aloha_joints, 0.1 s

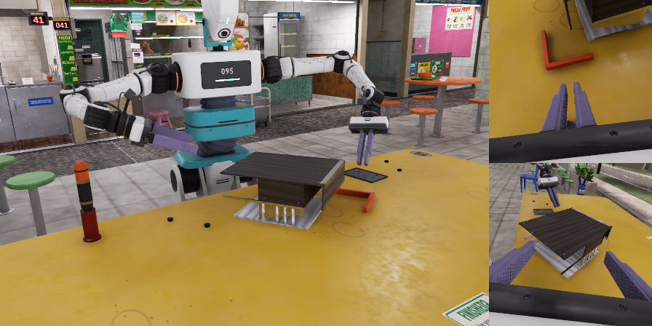R joints 57 75 -60 88 -30 68 -84, 488 -264 237, 20 91 -36, 98 -21 0, 128. L joints 110 75 -131 95 -55 39 -60, 514 347 92, 38 -47 -80, -83 -55 -7, 12. Torso joints 327. Base. Camera 1543 -577 500, -87 40 -29, 42 91 -4
[1.912, 1.301, -2.288, 1.661, -0.962, 0.686, -1.043, 0.10, 0.999, 1.302, -1.054, 1.527, -0.524, 1.180, -1.462, 1.00, 0.327, 0.000, 0.000, 0.000]

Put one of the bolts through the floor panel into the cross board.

[1.896, 1.276, -2.209, 1.621, -1.224, 0.917, -0.885, 0.10, 1.035, 1.307, -1.094, 1.527, -0.511, 1.179, -1.466, 1.00, 0.326, 0.000, 0.000, 0.000]
